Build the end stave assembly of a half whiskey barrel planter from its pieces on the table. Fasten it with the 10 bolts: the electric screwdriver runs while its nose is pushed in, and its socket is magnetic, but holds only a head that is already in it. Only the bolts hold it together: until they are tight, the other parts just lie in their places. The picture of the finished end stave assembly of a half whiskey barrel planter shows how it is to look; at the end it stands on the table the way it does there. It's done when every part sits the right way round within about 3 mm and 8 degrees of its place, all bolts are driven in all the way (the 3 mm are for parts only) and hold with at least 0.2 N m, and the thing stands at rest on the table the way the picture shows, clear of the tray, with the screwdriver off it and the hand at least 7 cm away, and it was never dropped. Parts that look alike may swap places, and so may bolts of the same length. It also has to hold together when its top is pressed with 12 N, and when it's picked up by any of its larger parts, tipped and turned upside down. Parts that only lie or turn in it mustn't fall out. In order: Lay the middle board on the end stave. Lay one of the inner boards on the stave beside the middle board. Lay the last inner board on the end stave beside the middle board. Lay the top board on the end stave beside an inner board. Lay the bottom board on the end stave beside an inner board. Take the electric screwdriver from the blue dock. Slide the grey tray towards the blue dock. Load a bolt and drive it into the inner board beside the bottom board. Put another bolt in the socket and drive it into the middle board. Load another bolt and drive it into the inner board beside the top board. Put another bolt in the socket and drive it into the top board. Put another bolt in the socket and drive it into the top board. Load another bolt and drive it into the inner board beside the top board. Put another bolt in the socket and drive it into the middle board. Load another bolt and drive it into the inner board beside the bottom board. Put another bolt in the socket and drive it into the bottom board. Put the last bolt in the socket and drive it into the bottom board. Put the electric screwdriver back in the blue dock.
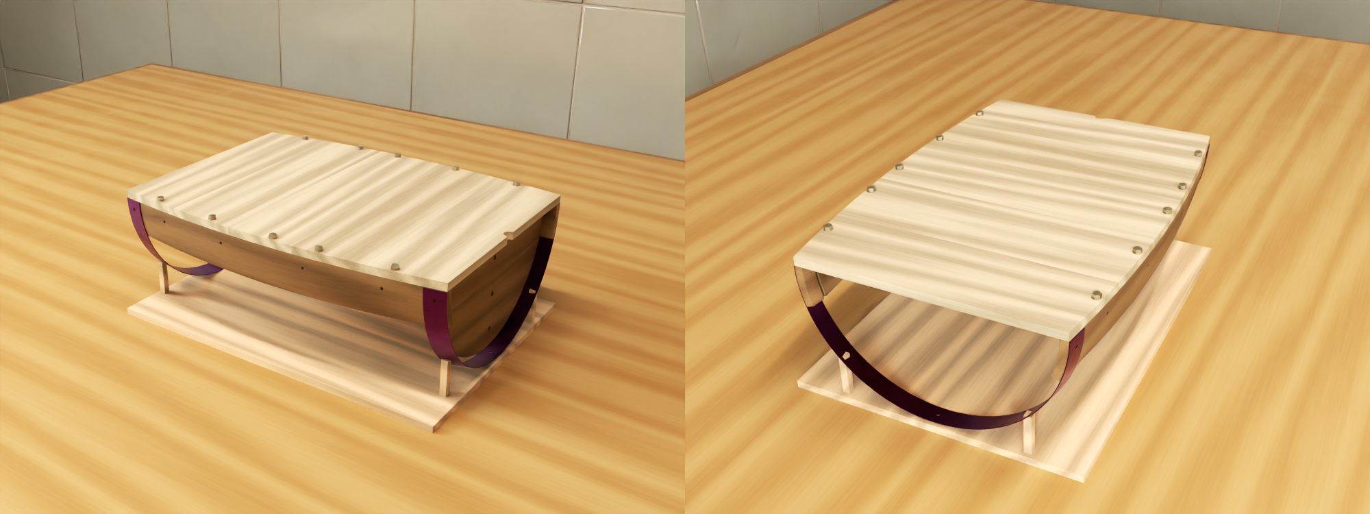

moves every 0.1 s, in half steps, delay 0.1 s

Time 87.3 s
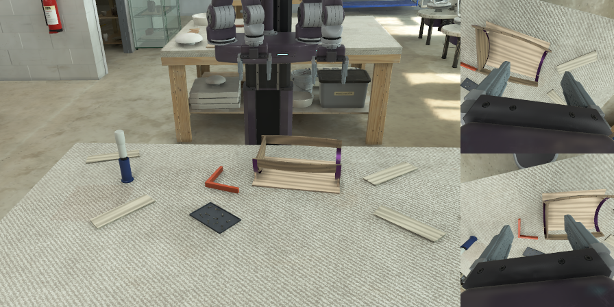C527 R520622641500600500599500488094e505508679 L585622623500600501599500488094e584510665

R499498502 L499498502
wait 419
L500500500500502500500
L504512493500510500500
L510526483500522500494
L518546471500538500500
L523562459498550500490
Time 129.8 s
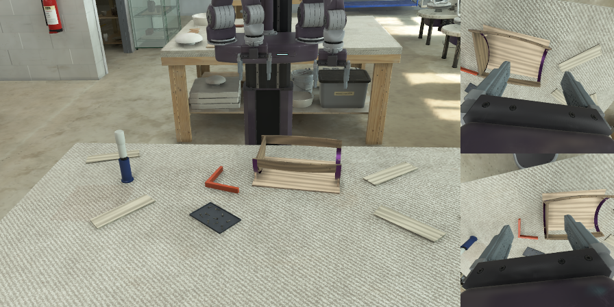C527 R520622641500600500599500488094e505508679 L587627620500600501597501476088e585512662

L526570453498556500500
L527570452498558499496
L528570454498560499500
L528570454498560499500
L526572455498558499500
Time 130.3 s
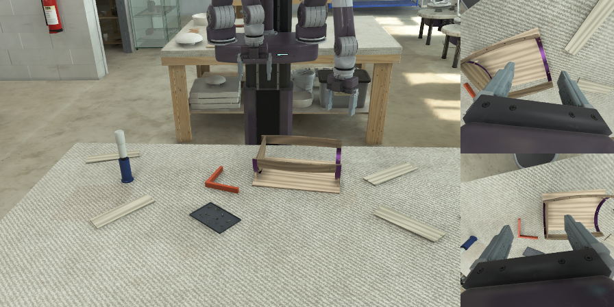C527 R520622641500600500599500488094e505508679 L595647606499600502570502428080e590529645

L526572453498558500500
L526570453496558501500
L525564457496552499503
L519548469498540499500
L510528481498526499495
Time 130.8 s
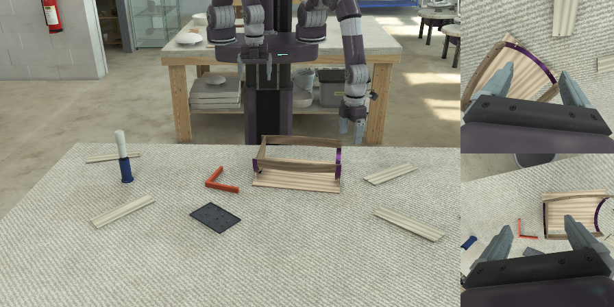C527 R520622641500600500599500488094e505508679 L602666594499600502525502403083e595550634

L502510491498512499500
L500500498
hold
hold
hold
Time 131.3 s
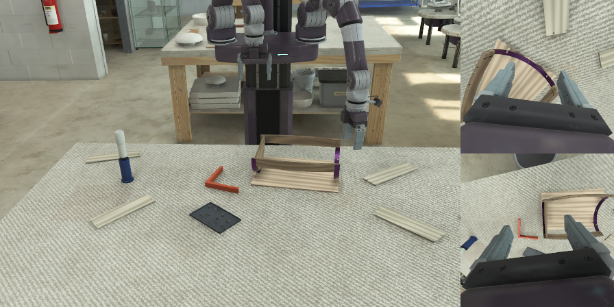C527 R520622641500600500599500488094e505508679 L603669592500600501516501401078e596555632

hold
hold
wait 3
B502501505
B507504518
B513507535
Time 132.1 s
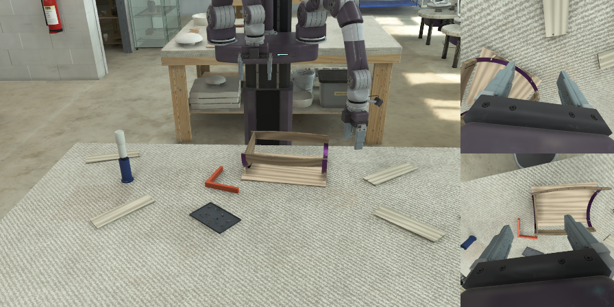C527 R521621641500600500599500490094e505508679 L605668592500600501518501402078e597555632

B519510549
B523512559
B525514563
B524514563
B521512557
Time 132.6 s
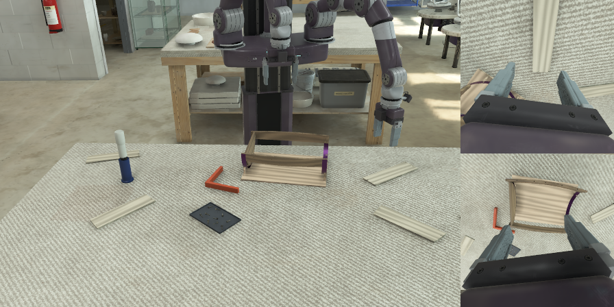C527 R545622626500600500599500510094e520508662 L637669596500600501538501407078e618555634

B517509546
B512506531
B506503514
hold
hold
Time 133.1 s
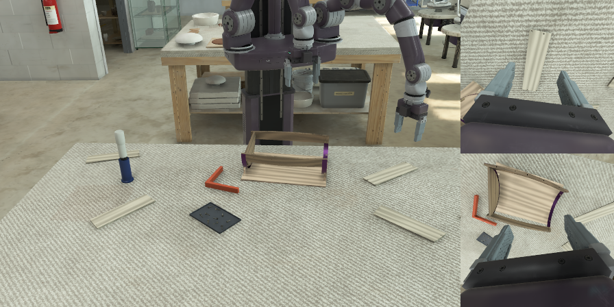C527 R561622621500600500597500523094e533507652 L656669603499600501549501413078e635555639

hold
hold
hold
hold
hold
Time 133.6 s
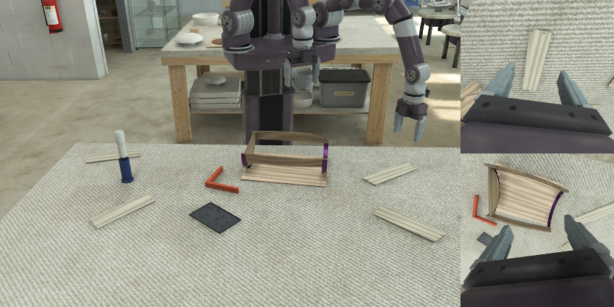C527 R561622621500600500597500522094e533508652 L655669602499600501549501413078e635555639

hold
hold
hold
hold
L498508500
L496522501
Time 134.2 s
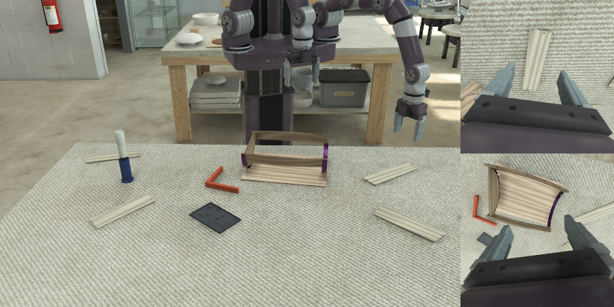C527 R560622621500600500597500522094e533508652 L655669602499600501549501413078e635555639

L494542499
L493560498
L494570499
L496568501498502499500
L496558501
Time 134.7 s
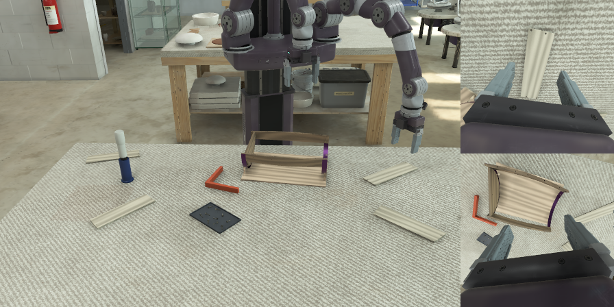C527 R560622621500600500597500522094e533508652 L654683602499600501549501413078e635568636

L498546500
L498530500
L498518500
L498508500
hold
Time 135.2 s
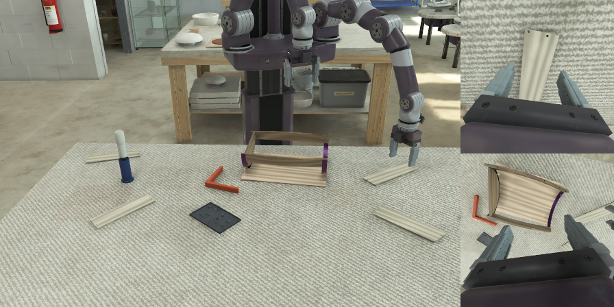C527 R560622621500600500597500522094e533508652 L654694602500600500548500412078e635579636

hold
hold
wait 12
L491502498
L484508494
L475514490
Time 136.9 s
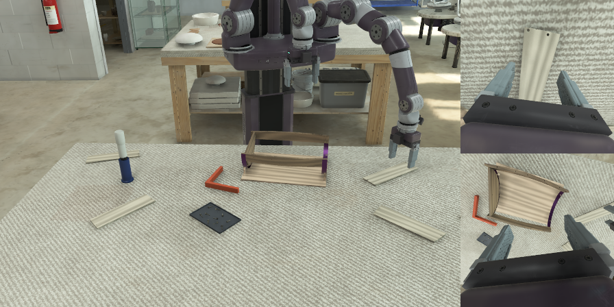C527 R560622621500600500597500522094e533508652 L653696601500600500548500412078e635580636

L466520488
L466524488500498500500
L475524490
L484520494
L489516498
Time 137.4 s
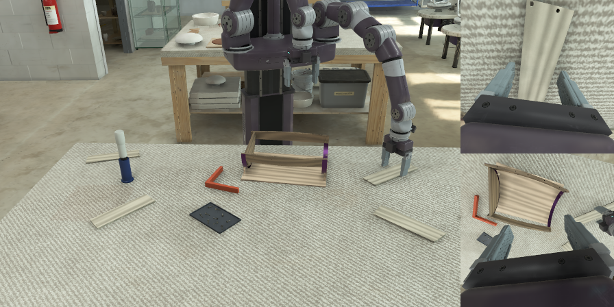C527 R560622621500600500597500522094e533508652 L646702598500600501549501413078e630586634

L494510499
hold
hold
L499498502
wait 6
L498498500500500500460
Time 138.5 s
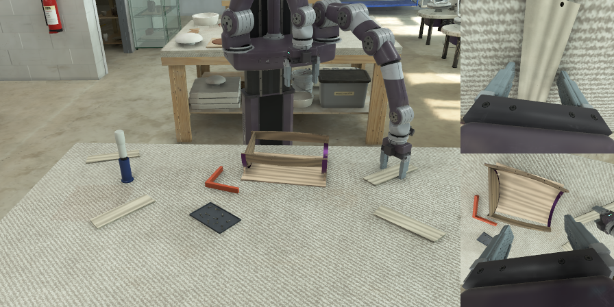C527 R560622621500600500597500522094e533508652 L645704597500600500549500413078e629589634

L498498500500500500460
L499498502500500500460
L499498502500500498490
L499496502500500498490
R498500500495504495500 L499488502500500500490
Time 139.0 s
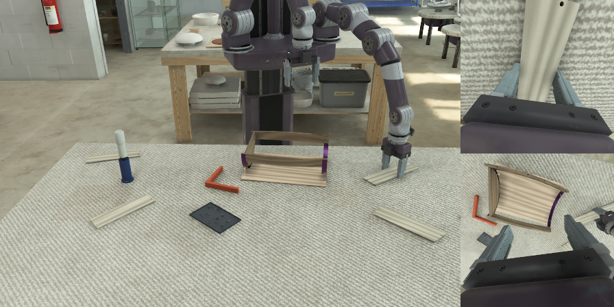C527 R560622621500600500597500522094e533508652 L645704597500600500549500413061e629589634

R496504499489508490497 L500474502498500500500
R493506498484514483500 L505452503493500498500
R493506496478518477500 L507436504488498493500
R493506498478516479500 L506440507486498493500
R494504499484514483500 L503452505484500494500
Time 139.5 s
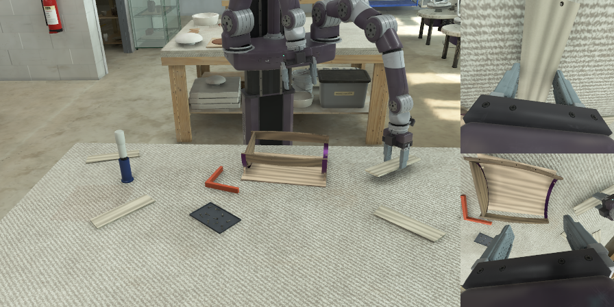C527 R560623620513598485599489512091e530506654 L646693598504600493549492413061e630578634

R495502497487512487500e488504509 L503458503486500493500
R495502495487510487496e474518527 L501458504486500493500
R493504498488510486500e461532542 L498458507484500494500
R492504500488512486500 L494456508484500494500e496456507
R494502499488512484500e493508506 L491454506486502493500
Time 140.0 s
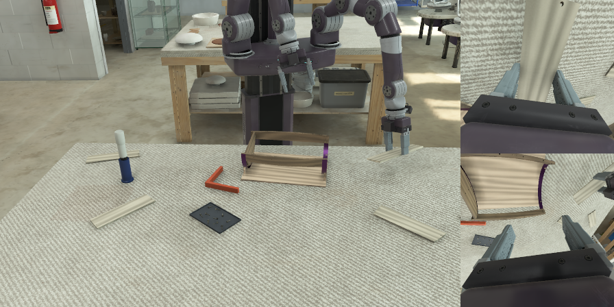C527 R559625619524593471597476503087e525509660 L647682599510597478548475416061e629564637

R495506497487512482500 L489452505481504490500e492454508
R493510496487516481496 L482444509474504488500
R491506496488514476500 L473432507472506486500
R490508500492508475500e492522485 L462434511472510488500
R490508502496500476500 L455436511473518490500
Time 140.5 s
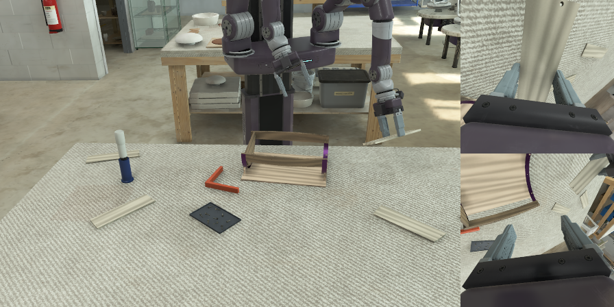C527 R557627618537583458590458495083e525512658 L642666601519588456541452422061e625549641

R493508504502492475497 L449440510474528494500
R495508503507490471500 L444444505475536500500
R497510505511490469500 L437450505477544506500e513476519
R497508505514490464500e462538435 L432452506476548510500
R497508505515492461500 L428456509474548512500e525492517
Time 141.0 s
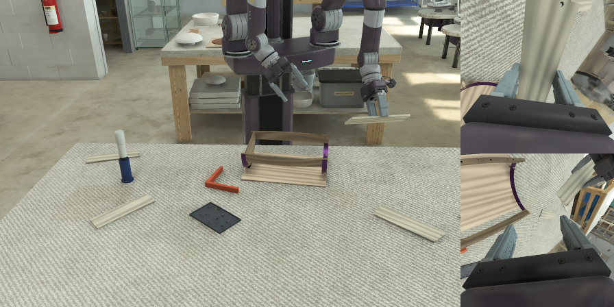C527 R556629619561572465576435497080e520518646 L627650603503574433516433427061e622539648

R496506507516492457500e447558433 L423456513473548517500
R498504507515492453503 L420456511472546521500
R498504507515488451500 L418462512470548522500
R498502507512484450495e440590440 L418464510467550525500
R498504509510476448500 L416468508465552527500e528548481
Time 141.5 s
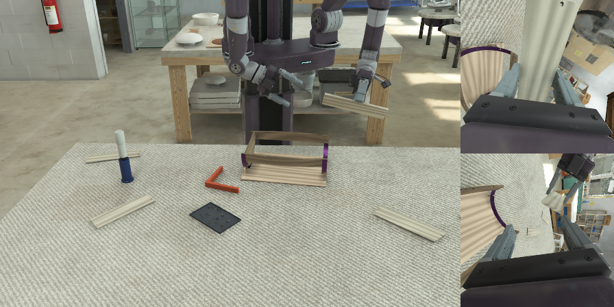C527 R556631620589543482542410491079e505535627 L605638605460551424499417444061e628539652

R501502512504468450500e464602453 L415472513463556527500
R506502515497460455500 L419478514463558524500
R511504518491454461500 L424484516462560522500
R519502518489462472500e528556479 L430488517461562518500
R529502516495480487500 L438498515462560513500
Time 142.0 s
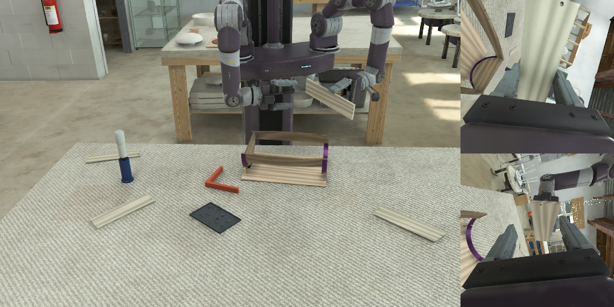C527 R557632623599503516503400498078e498560614 L583632608416514447498403477061e630553645

R528498512497492495500 L450502514467550510500
R518498508 L468504512477536506500
R510500506 L481504507486520501500
hold
hold
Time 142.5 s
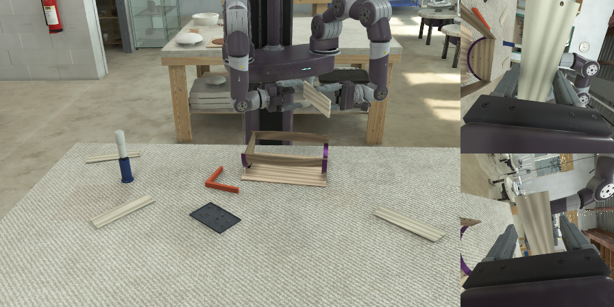C527 R562632625597499522499400500078e505564614 L573632610403500478500400500061e625565637

hold
hold
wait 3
R504500501
R511500502
R518500506
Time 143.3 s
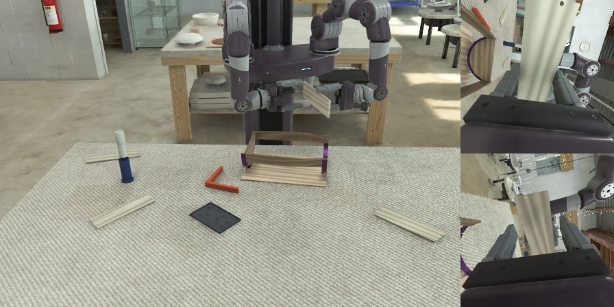C527 R563632625597499522499400500078e505564614 L573632610403500477500400500061e625565637

R524500506
R524500506
R520500505
R514498505
R507498504
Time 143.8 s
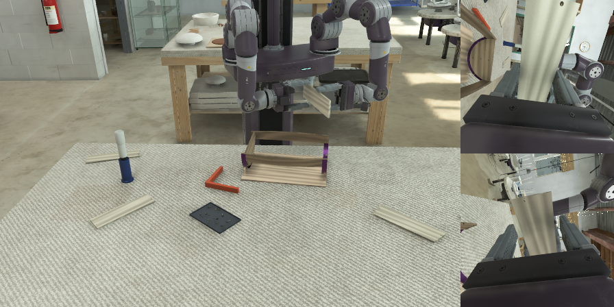C527 R569632626597499522499400500078e511564614 L573632610403500477500400500061e625565637

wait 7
R500498502
hold
hold
hold
hold
hold
R500498502500500500460
R500498502500500500460
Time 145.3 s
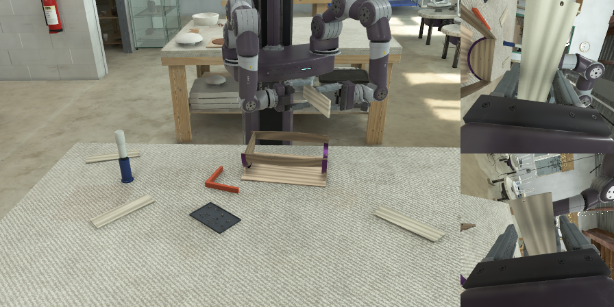C527 R570632626598499522499400500078e512564614 L573632610403500477500400500061e625565637

R500500502500500500460
R499498502498500500490
R499498502498500500490
R499498502500500500490
hold
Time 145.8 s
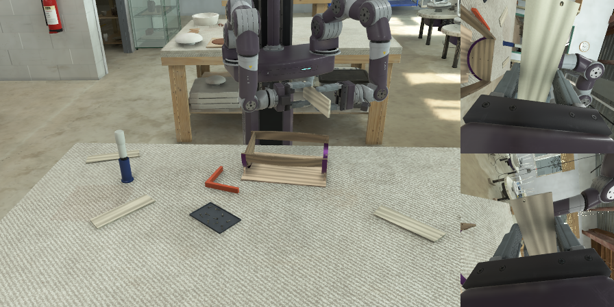C527 R570632626598500522500400500060e512564614 L573632610403500477500400500061e625565637

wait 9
L500498502500500500517
hold
hold
hold
hold
Re502500491
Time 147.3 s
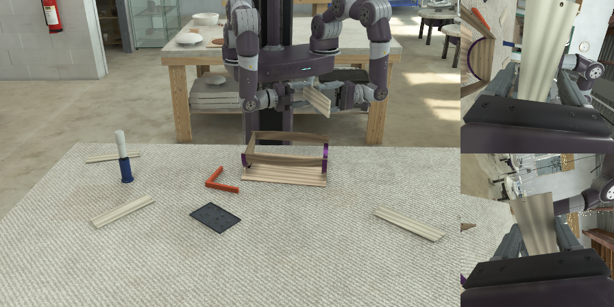C527 R570632626598500522500400500060e512564614 L573632610403500477500400500078e625565637

Re502500483
Re504502481
L499502502e497504505
Re502502483
R494496501 L503496505
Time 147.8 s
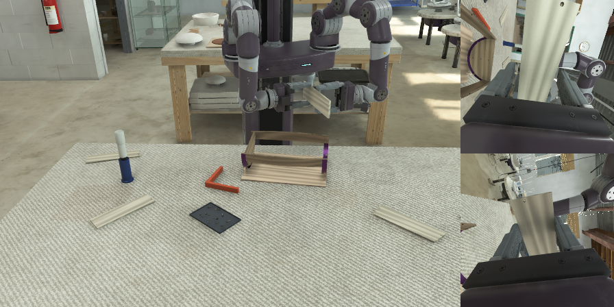C527 R570633626598500522500400500060e512564611 L573633610403500477500400500078e625566637

R483498498498500500500 L515496504
R471504493493508504500 L529500509502498500500
R463504482482522511500 L546498511504494499500
R463508476470534520500 L552500510513486501500
R471512472456538529500 L547502505525474500500
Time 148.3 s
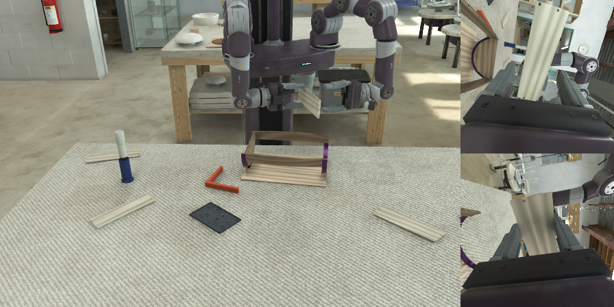C527 R563633623599507510506401509060e506562609 L581633612404501474500400497078e630565639

R478514470447532538500 L537504501535462500500
R480516468445524544500 L533506498541454500500
R482516467443514547500 L530510495545452497500
R484516469442506551500 L530512497545454497500e495456530
R486516468443500553500 L533514500543454498500
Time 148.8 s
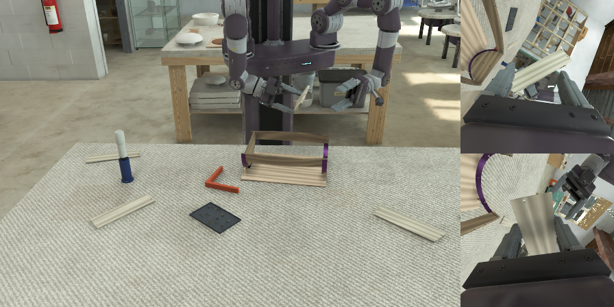C527 R557638614589539475546427550060e504549616 L591635611421517441508408462078e637558647

R488516468445494554500 L535516500542450496500
R492516469448490558500 L535516502542450496500
R492518469453486559500 L536518504542452496500
R494516466457484560500 L538520505540450496500
R496516466461482561500 L539518507538448497500
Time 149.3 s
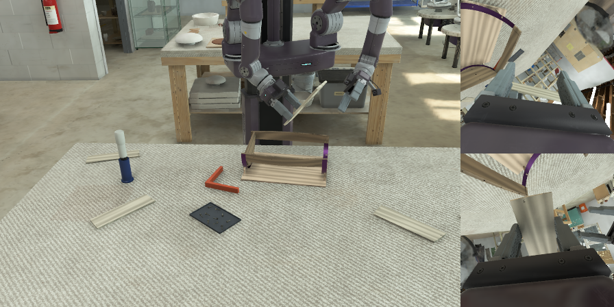C527 R554644605564563456562492578060e516539626 L602640612454547424531429437078e632546653

R496516468465480560500 L539518507537448499500e449462508
R497516470471480559500 L539520507533446500500
R499516471476476555500 L539520507531446501500
R504516472484468553500 L539518507528444504500
R504520474492460551500 L537518508524444506500
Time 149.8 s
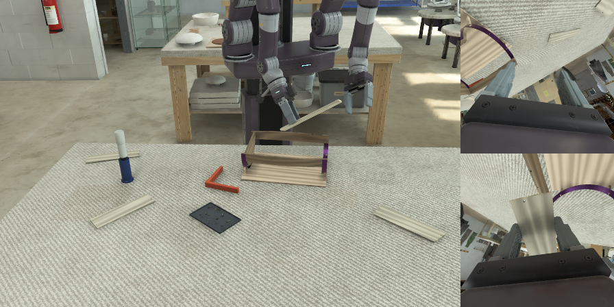C527 R553649596535577447533543584060e529536633 L613646614492571430564450442078e620537654

R503522479498450550500 L535518508523444509500
R504522483504442549500 L533518508523446509500
R502520483509440545500 L531520509522452513500
R501522485512438540500 L529520509522458515500
R501524487513436538500 L529520509525464517500
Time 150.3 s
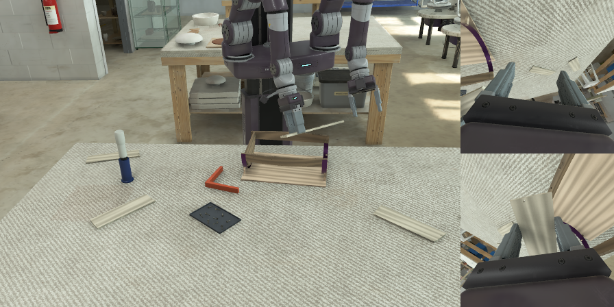C527 R554656590519591464466541585060e533537631 L623652617513585449591469473078e613534652

R499524488514440534500 L525518510525470517500
R501518494514450523500 L521514509522476513500
R501514496512456516500 L514512509519480512500
R499516496513456513500 L514510509517480512500
R497522497518448516500 L519514512522474513500
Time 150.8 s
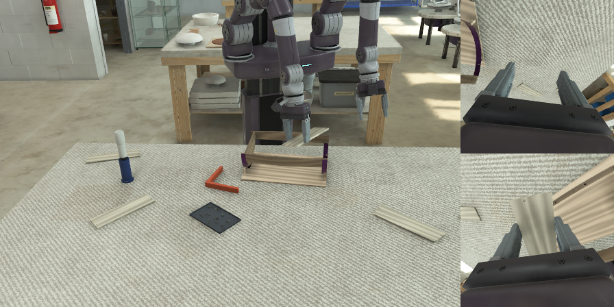C527 R554662587509598484420517558060e535543625 L629657619511595472599487493078e617534651

R498526499521444518500 L521518511527468516500
R498530499515456513500 L523518511529468516500
R498530500510472506500 L524516513526472512500
R498522500 L517510512518480508500
R497512503500498500500 L508504508512488505500
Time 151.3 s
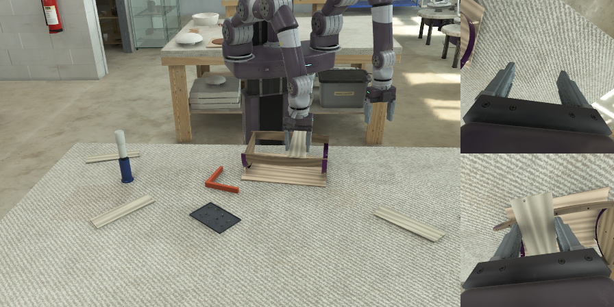C527 R554670586500600500403500524060e537553619 L635662622501600497598499519078e623539647

hold
R499500502500500500500
hold
R498498500
hold
hold
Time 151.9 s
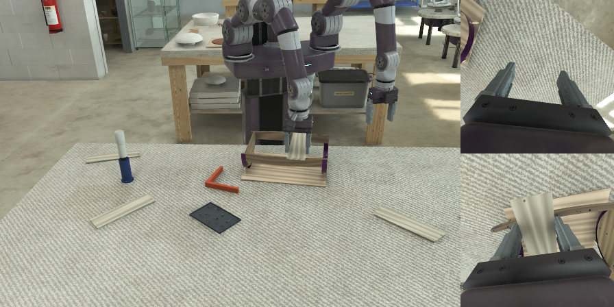C527 R554672586500600500403500524060e537555619 L636662622500600501598500522078e625540646

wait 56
R499496502
R499486502
R494474508
R480466521
R468466537502498501500
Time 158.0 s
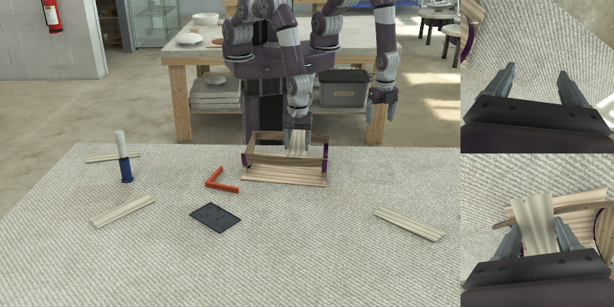C527 R553668587500600500403500524060e537552620 L636662622500600501598500522078e625540646

R460486547
R460510547
R475524531
R487530515
R493524506
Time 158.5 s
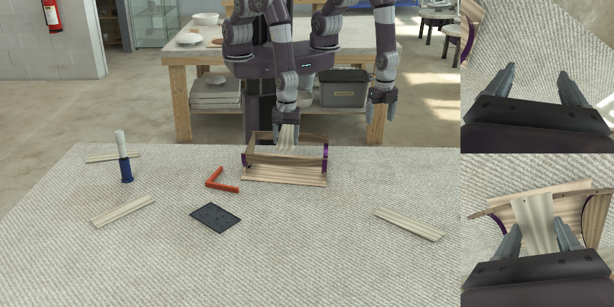C527 R544669597500600501403500523060e533547622 L636662622500600501598500522078e625540646

R497514503
hold
hold
hold
hold
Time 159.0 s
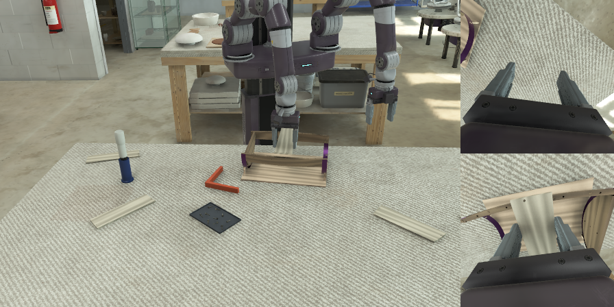C527 R544672598500600501403499523060e533550621 L636662622500600500598500522078e625540646

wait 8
R499502504
R500506508
R501512512
R499516515
R499516513
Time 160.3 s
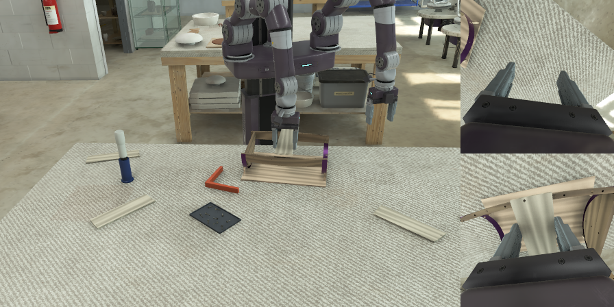C527 R544674599500600501403499523060e534551620 L636662622500600501598500522078e625540646

R500512508
R499508504
R499504502
R499504502
R499504502
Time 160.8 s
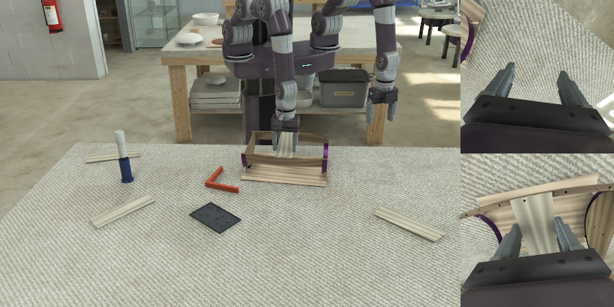C527 R544677600500600501403499523060e535553620 L636662622500600501598500522078e625540646

R500504502
hold
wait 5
R500504502500500498505
hold
R500504502498500499514
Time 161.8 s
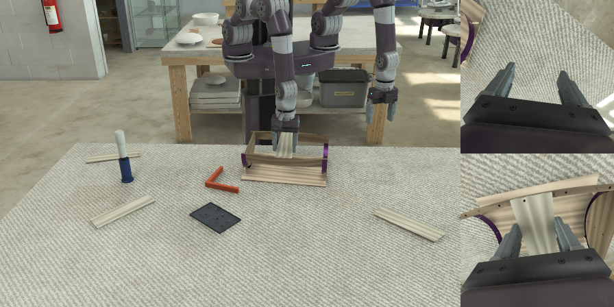C527 R544677600500600501403499523060e535554620 L636662622500600501598500522078e625540646

hold
hold
hold
R499498502500500500488
R499494502
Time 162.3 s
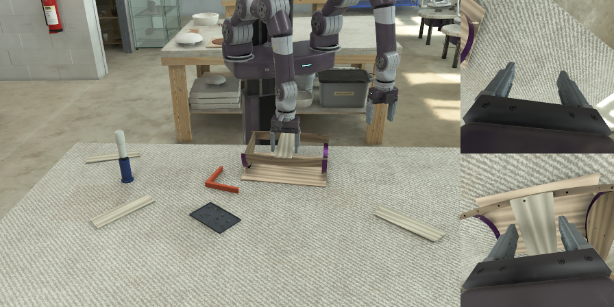C527 R544678600500600500403500523074e535554620 L636662622500600501598500522078e625540646

R498494500500500500504
R498496500
hold
hold
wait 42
R499496502
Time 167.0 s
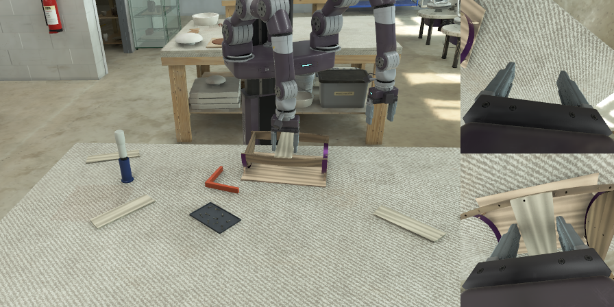C527 R544677600499600501403499523067e535554620 L636662622500600501598500522078e625540646

R499484502500502498500
R499468502500508498504
R493450506500524500500
R484438510500544502500
R473436517500562502500
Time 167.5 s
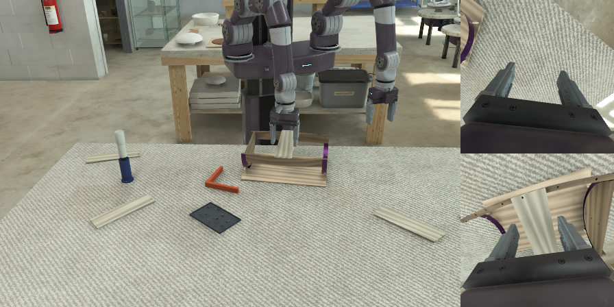C527 R543669601500600500407500536071e534548622 L636662622500600501598500522078e625540646

R466444523500574500500
R459454526500578500500
R452464530502578501500
R446474534502578501500
R443484537500578502505
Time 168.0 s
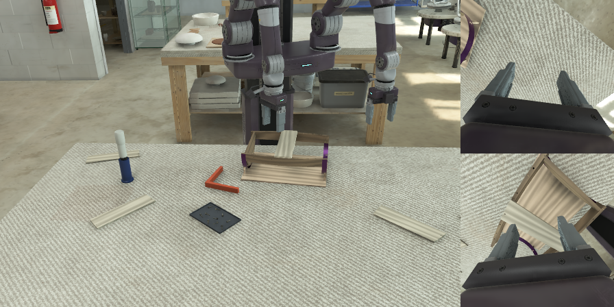C527 R533656607500600500453500588071e525534630 L636662622500600501598500522078e625540646

R439492537500578502500
R439498537500578500503
R441506537500578500500
R441512537500578502500
R443518537502578501500
